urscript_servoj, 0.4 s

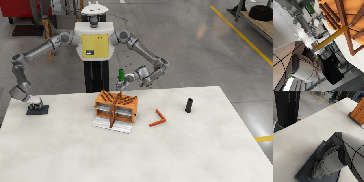R joints 28 68 -27 93 106 -96 -74, 493 -457 9, -19 -12 -98, -20 98 -8, 0, tips 18 40 123, 19 62 124, 7 47 80, -11 44 72. L joints 41 54 -32 96 -58 34 36, 696 133 286, 89 -44 -10, 45 89 9, 0, tips 23 -65 115, 22 -42 71, 6 -40 72, -10 -39 65. Torso joints 634. Base. Camera 2077 -5 1333, -78 15 -60, 15 99 5
servoj([0.4938, 1.1875, -0.4751, 1.6273, 1.8558, -1.6749, -1.2839]) # right
rq_move(255) # right
set_thumb([0.018, 0.040, 0.123]) # right
set_index([0.019, 0.062, 0.124]) # right
set_middle([0.007, 0.047, 0.080]) # right
set_ring([-0.011, 0.044, 0.072]) # right
servoj([0.7194, 0.9495, -0.5599, 1.6825, -1.0144, 0.5913, 0.6288]) # left
rq_move(255) # left
set_thumb([0.023, -0.065, 0.115]) # left
set_index([0.022, -0.042, 0.071]) # left
set_middle([0.006, -0.040, 0.072]) # left
set_ring([-0.010, -0.039, 0.065]) # left
set_torso([0.634])
set_base([0.000, 0.000, 0.0000])

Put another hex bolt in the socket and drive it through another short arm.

set_index([0.019, 0.061, 0.123]) # right
set_ring([-0.011, 0.044, 0.071]) # right
servoj([0.7277, 0.9469, -0.5638, 1.6699, -1.0118, 0.5973, 0.6294]) # left
set_thumb([0.025, -0.071, 0.110]) # left
set_index([0.022, -0.050, 0.061]) # left
set_middle([0.007, -0.050, 0.064]) # left
set_ring([-0.011, -0.046, 0.057]) # left
